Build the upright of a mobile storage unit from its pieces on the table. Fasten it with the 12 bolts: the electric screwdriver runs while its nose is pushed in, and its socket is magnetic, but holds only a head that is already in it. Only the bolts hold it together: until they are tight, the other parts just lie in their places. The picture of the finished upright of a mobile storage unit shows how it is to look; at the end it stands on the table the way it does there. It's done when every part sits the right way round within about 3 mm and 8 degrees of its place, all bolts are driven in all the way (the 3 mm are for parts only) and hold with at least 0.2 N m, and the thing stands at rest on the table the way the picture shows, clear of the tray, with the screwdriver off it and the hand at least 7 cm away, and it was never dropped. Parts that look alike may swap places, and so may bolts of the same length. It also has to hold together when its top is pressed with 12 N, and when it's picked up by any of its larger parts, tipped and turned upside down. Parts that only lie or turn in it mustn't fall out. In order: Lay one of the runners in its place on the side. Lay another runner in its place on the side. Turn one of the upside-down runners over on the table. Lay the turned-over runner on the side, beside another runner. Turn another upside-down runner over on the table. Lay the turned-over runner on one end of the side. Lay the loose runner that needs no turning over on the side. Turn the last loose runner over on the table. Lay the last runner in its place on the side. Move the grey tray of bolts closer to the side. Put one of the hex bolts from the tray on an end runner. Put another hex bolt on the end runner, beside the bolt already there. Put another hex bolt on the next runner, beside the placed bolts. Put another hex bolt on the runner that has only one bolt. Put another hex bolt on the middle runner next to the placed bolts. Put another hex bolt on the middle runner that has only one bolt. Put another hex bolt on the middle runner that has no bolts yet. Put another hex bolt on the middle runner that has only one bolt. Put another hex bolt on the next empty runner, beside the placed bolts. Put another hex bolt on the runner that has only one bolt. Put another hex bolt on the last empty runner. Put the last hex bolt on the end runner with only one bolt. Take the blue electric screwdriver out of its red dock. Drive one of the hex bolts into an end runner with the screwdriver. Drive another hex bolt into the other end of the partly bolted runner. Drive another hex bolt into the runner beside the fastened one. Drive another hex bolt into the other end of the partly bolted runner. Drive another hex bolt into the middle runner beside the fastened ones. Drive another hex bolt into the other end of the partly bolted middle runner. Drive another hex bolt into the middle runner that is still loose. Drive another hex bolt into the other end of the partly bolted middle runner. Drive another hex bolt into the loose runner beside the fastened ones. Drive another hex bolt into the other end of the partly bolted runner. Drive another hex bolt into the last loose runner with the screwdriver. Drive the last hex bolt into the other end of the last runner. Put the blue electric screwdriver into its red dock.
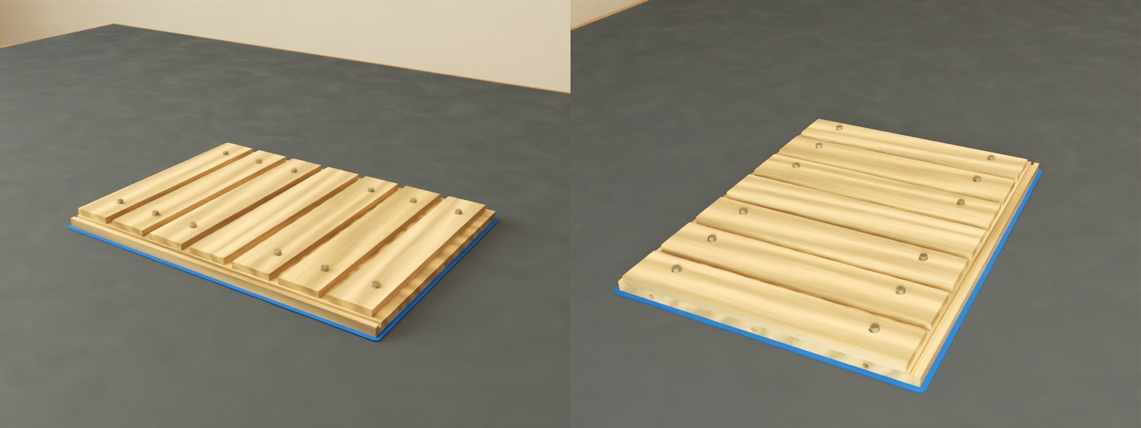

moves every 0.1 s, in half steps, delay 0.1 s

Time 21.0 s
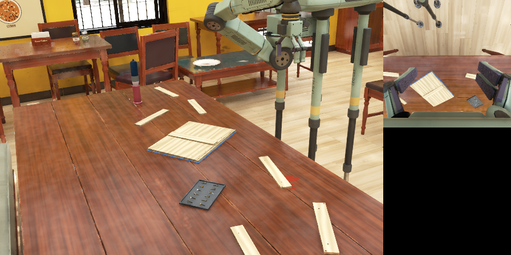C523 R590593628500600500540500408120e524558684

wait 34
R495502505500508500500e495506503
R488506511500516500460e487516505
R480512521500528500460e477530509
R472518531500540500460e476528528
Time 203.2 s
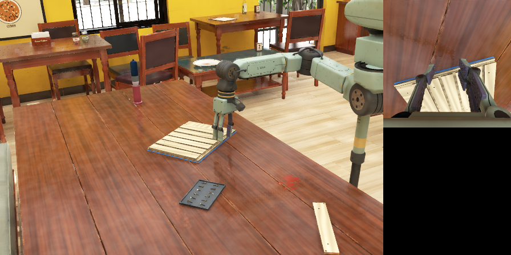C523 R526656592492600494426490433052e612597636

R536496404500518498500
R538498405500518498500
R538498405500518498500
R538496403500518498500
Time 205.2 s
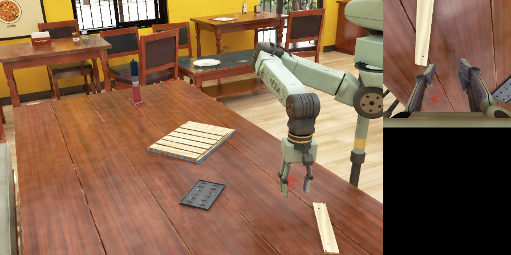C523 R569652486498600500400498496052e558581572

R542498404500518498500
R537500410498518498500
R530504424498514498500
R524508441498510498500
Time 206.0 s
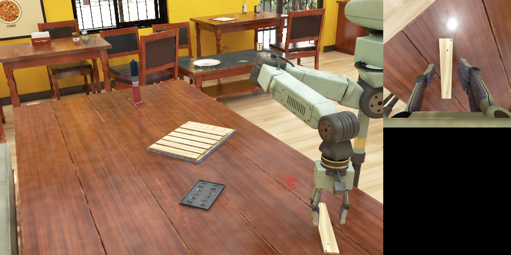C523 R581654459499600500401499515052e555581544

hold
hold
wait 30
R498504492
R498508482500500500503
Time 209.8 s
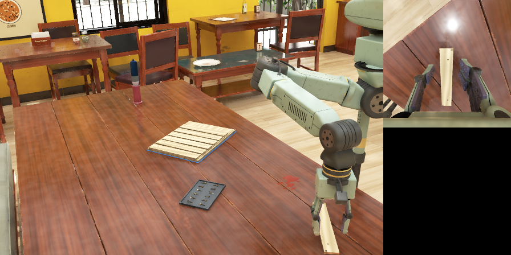C523 R580658450500600500401500515053e555585535

R496526466500498500500
R498522480
R500520492
R500518498
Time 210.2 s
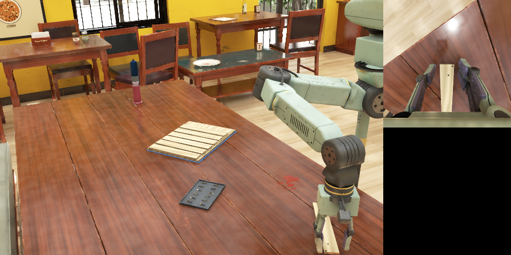C523 R579663444500600500401500514050e556588530

R500514500
R500508500
hold
hold
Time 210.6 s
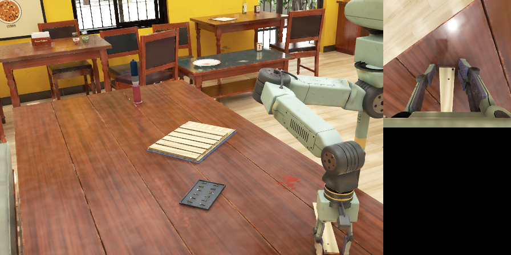C523 R579666444500600500401500514050e555589530

hold
hold
hold
R500500500500500500475
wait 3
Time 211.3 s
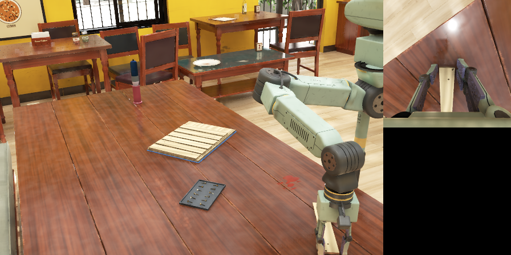C523 R579666444500600500401500514035e555589530

hold
hold
hold
hold
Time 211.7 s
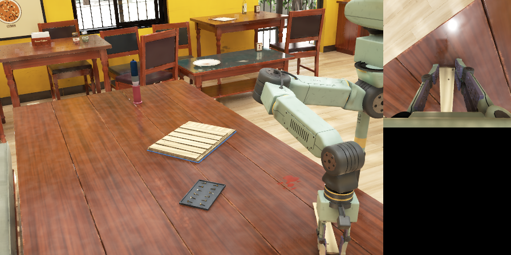C523 R579666444500600500401500514035e555589530

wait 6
R500494500498500500500
R498482500494500501500
R498462500488500501500
R496440501482502502500
R494424499472500504500
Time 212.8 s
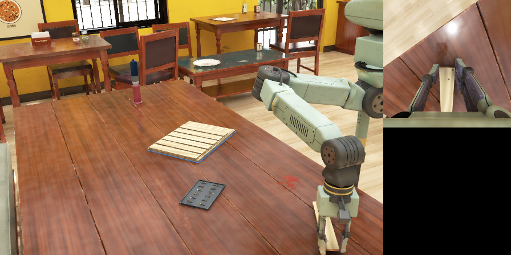C523 R579660444499600493401500514035e555585536

R489418498464500504500
R487414497458500503500
R485418495454500506500
R482426492452500507500
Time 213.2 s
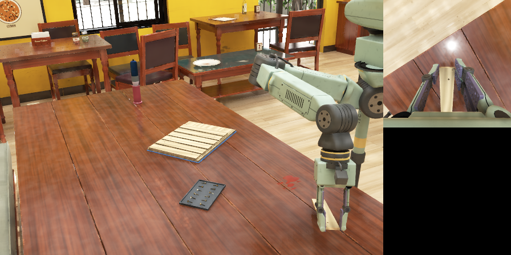C523 R576641443495594465401500514035e555581554

R479432490454500506500
R479436488452500507500e500538574
R481442488452500507500
R479446488450500505500
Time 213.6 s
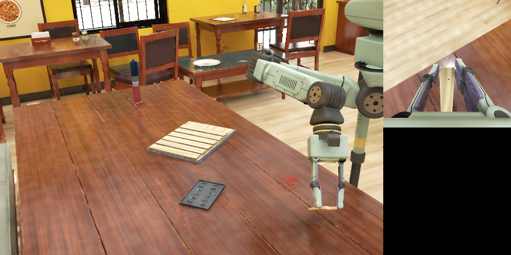C523 R572627441490575435401499514035e555588570

R479452490452500505500
R481458490452500507500
R481468490452500507500
R479478490452500507500
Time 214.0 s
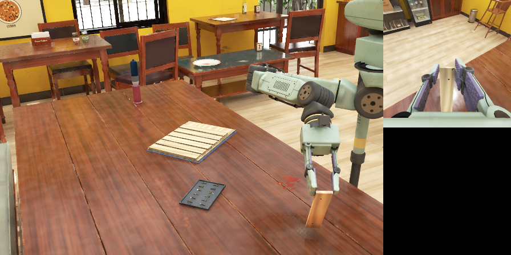C523 R568616439487547413401500514035e556605581

R481486490452500507500
R483498489456500506500
R488506491466500506500
R490512494476500503500
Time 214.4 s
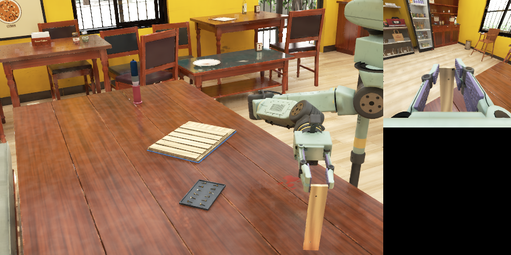C523 R564614437486515402401500514035e560633583

R495512497
R498510498
R500504498500500500500
hold
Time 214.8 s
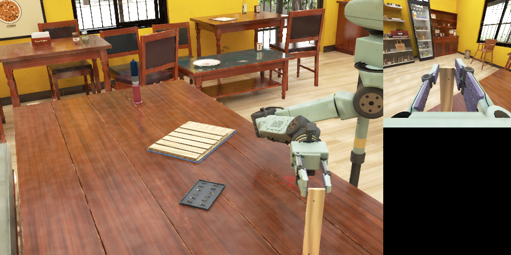C523 R563616436486507401401500514035e562640582

hold
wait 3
R500502500
R500504500
R500504500
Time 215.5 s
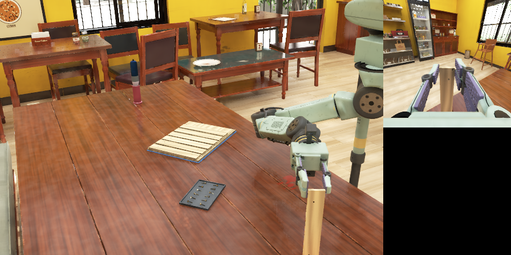C523 R563617436486507401401500514035e562640582

R500504500
R498504500
R498504500
R500500500
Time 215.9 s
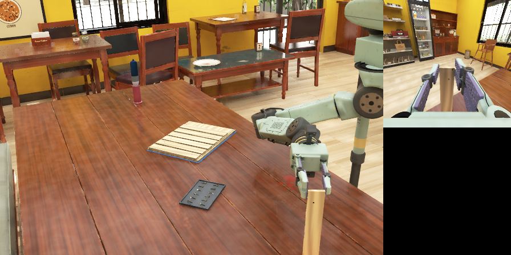C523 R563617436486507401401500514035e562640582

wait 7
R500502502
R502504508
R504506516
R503506524506500499500
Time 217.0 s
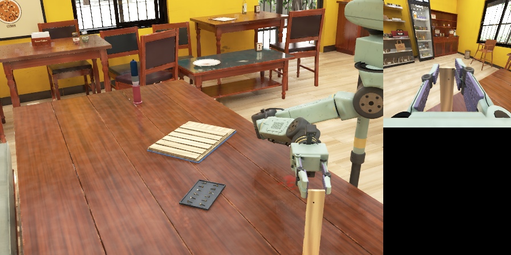C523 R563617437486507401401500514035e563641583

R503506532510500498500
R503504538518500496500
R503504540530500495500
R505506538540500495500e488340538
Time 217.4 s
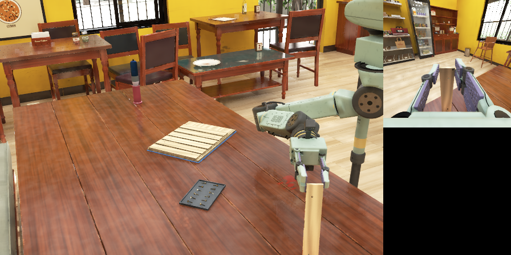C523 R564617444486513402401500514035e564634590

R504506534546500494500
R502508528550500493500
R501508524550500493500
R503508522550500493500
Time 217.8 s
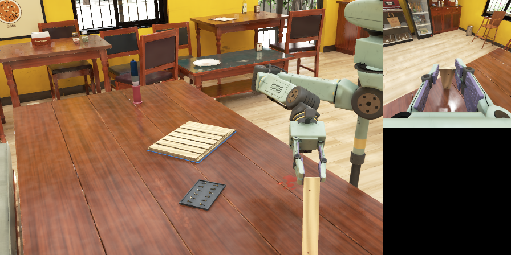C523 R565617452488548413401500514035e564591594

R503510522550500493500
R504510520550500495500e494438448
R504510520550500495500e482466438
R504512520550500493500e479478433
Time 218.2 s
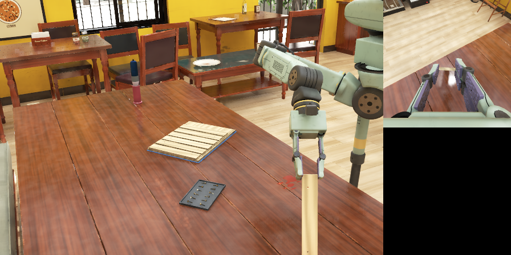C523 R566619457491576435401500514035e563578585

R503516522550500493500e477492427
R503518524550500495500e474506424
R504522528550500495500e481500426
R503526532546500494500e488492439
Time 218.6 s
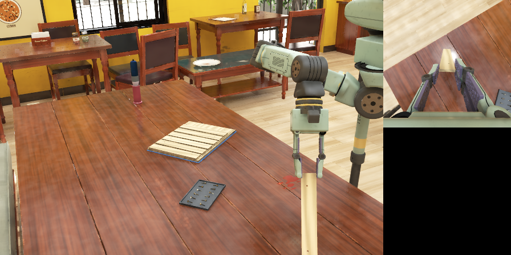C523 R567621462495594466401500514035e558577570

R505534540542500495500e487510454
R506544546536500496500
R507550548528500498500
R509552547518500498500e495516513
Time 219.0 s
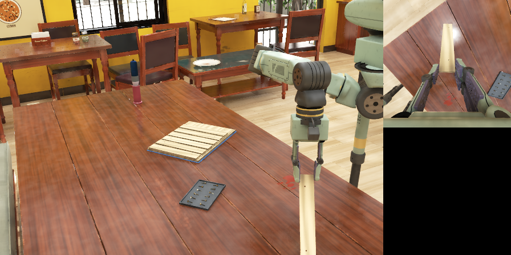C523 R568630471499600494401500514035e557579564

R508560545
R505564540
R504562534
R502560528
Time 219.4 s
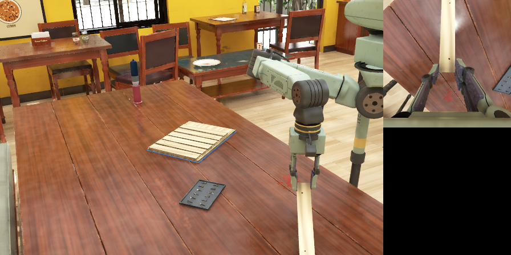C523 R569643480500600499401500514035e556585571

R503560524502500500500
R502556518
R504556516
R505548511
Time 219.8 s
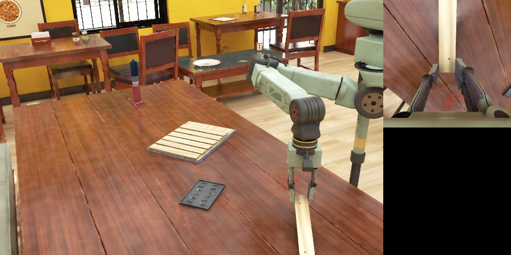C523 R570656485500600500401500514035e556591575

R504538507
R501528504
R500524502
R500520500
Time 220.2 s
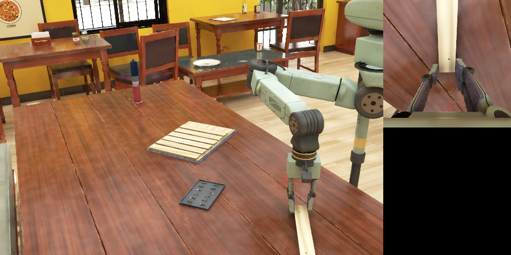C523 R570663487500600500401500514035e555594576

R500516500
R498510500
hold
hold
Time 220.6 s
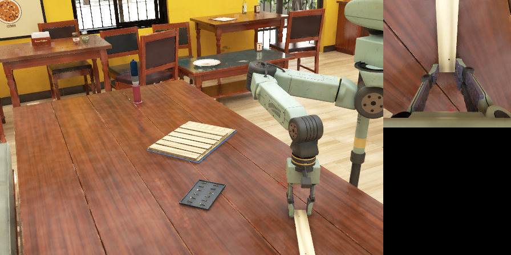C523 R570666487500600500401500514035e555595575

R500502500
hold
R500502500500500500517
hold
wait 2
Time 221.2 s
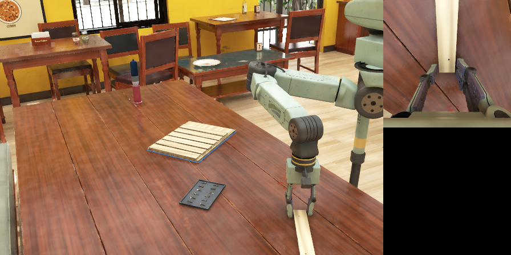C523 R570666487500600500401500514051e555595575

hold
hold
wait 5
R500496500
R500486500
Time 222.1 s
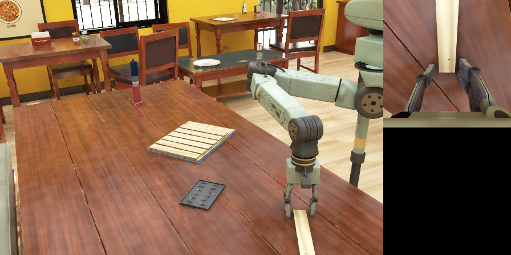C523 R570666487500600500401500514052e555595575

R499476494
R499464486
R497460470
R493462450
